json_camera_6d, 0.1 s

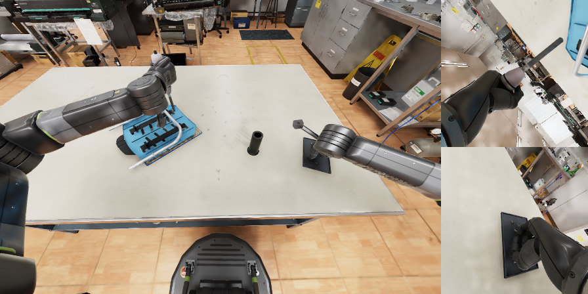R 358 35 583, 0 59 81, 75 -54 39, 0, tips 17 42 106, 19 51 107, 7 45 63, -10 42 56, -22 42 51. L -231 -262 507, -70 -53 49, -71 48 -51, 0, tips 36 -62 104, 20 -35 72, 5 -34 71, -9 -29 67, -21 -28 66. Base. Camera 1253, 0 -59 -81
{"right": {"position": [0.358, 0.035, 0.583], "rotation": [-0.664, -0.604, 0.441, 0.748, -0.536, 0.391], "gripper": 0.000, "thumb": [0.017, 0.042, 0.106], "index": [0.019, 0.051, 0.107], "middle": [0.007, 0.045, 0.063], "ring": [-0.010, 0.042, 0.056], "little": [-0.022, 0.042, 0.051]}, "left": {"position": [-0.231, -0.262, 0.507], "rotation": [-0.037, 0.704, 0.709, -0.714, 0.478, -0.511], "gripper": 0.000, "thumb": [0.036, -0.062, 0.104], "index": [0.020, -0.035, 0.072], "middle": [0.005, -0.034, 0.071], "ring": [-0.009, -0.029, 0.067], "little": [-0.021, -0.028, 0.066]}, "base": [0.000, 0.000, 0.000]}

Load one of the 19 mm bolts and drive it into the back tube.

{"right": {"position": [0.365, 0.041, 0.579], "rotation": [-0.664, -0.604, 0.442, 0.748, -0.535, 0.392], "gripper": 0.000, "thumb": [0.021, 0.062, 0.091], "index": [0.024, 0.033, 0.093], "middle": [0.007, 0.045, 0.063], "ring": [-0.011, 0.042, 0.056], "little": [-0.021, 0.041, 0.051]}, "left": {"position": [-0.231, -0.262, 0.507], "rotation": [-0.031, 0.707, 0.706, -0.715, 0.478, -0.510], "gripper": 0.000, "thumb": [0.034, -0.065, 0.102], "index": [0.021, -0.045, 0.055], "middle": [0.005, -0.045, 0.055], "ring": [-0.011, -0.043, 0.054], "little": [-0.021, -0.041, 0.047]}, "base": [0.000, 0.000, 0.000]}
